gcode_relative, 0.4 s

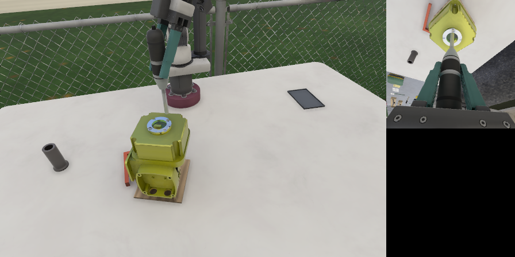R 412 -106 351, 17 -38 -91, 92 40 0, 36. Camera 866 -125 561, -74 15 -65, 22 97 -4

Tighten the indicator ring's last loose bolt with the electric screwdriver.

G91 G1 X0.3 Y-0.4 Z-9.4 A0.0 B0.0 C0.0 S0.3
